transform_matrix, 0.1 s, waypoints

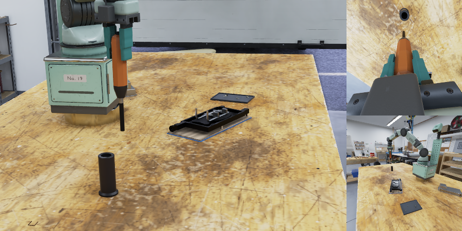R 272 -539 335, 0 1 -100, -91 41 0, 32. Camera 637 -1728 570, -19 94 -30, 98 19 -2
matrix: -0.407 -0.913 0.000 0.272 -0.913 0.407 0.007 -0.539 -0.006 0.003 -1.000 0.335; gripper: 0.032

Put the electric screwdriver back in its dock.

matrix: -0.490 -0.872 0.003 0.243 -0.872 0.490 0.001 -0.575 -0.003 -0.002 -1.000 0.322; gripper: 0.000
